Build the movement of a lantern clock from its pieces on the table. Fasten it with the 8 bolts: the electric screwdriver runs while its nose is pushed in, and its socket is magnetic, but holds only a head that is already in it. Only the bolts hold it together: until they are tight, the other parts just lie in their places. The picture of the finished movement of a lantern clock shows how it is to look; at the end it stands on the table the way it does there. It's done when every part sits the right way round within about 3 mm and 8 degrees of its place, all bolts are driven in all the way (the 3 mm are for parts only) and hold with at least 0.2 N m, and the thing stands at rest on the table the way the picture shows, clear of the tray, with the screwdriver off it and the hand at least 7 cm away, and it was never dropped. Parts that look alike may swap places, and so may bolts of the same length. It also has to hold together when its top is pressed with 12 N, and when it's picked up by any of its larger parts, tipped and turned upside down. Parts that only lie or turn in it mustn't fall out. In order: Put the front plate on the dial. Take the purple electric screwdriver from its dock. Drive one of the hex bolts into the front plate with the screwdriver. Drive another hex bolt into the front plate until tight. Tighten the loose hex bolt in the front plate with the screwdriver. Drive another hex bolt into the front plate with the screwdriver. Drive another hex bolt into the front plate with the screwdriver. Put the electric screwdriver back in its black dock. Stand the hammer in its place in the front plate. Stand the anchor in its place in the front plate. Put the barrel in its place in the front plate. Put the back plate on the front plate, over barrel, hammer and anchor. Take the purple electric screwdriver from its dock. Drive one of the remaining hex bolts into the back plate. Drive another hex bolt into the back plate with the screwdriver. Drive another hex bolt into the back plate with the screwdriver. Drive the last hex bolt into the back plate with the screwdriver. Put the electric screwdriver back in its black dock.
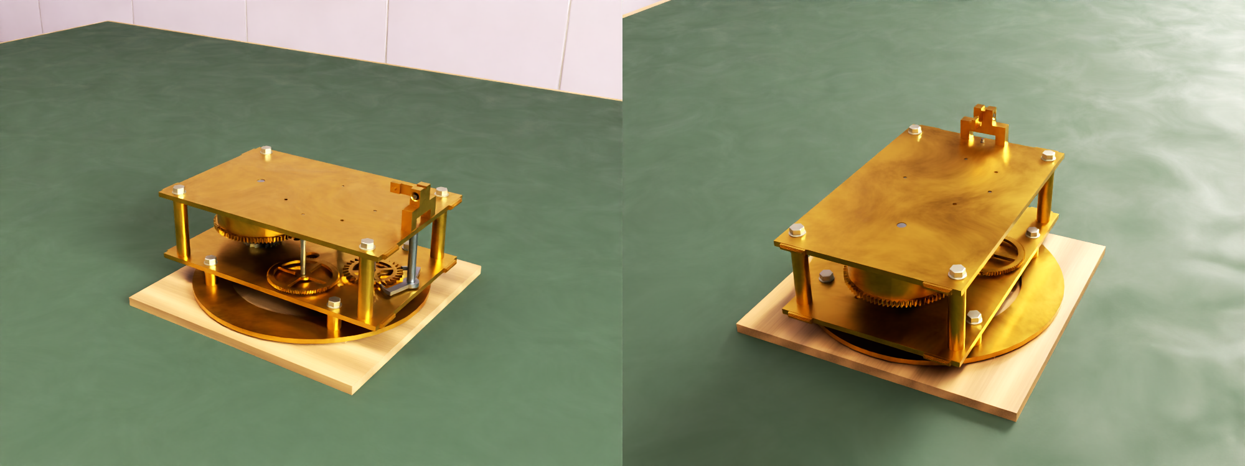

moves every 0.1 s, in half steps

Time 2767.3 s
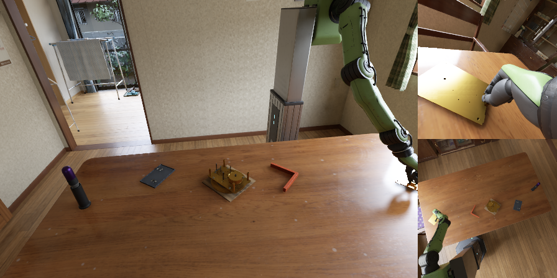C530 R699663419509600498564493423000t516543624i517551625m507545562r490543556e646562472

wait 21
Rt499510497
hold
hold
Rt500510496
hold
R498496500500502500500
R496496501
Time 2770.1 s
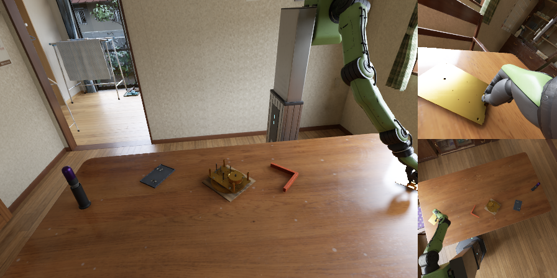C530 R699663419509600498563493423000t517543624i517551625m507545562r490543556e646562472

R492498502500504502500
R488498503502506501500i501489495
R486498503502506501500
R486496502502506501500
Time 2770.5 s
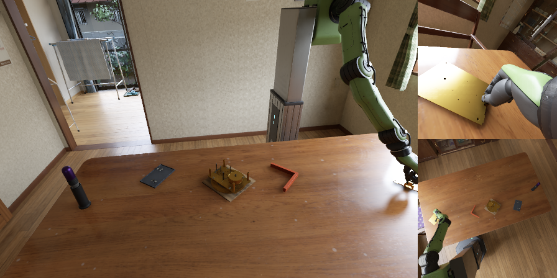C530 R697663420508600499560495420000t517543624i517550625m507545562r490543556e645561472

R488496503500506502500
R488496503500506502500
R488498503502506501500
R488498503502506501500
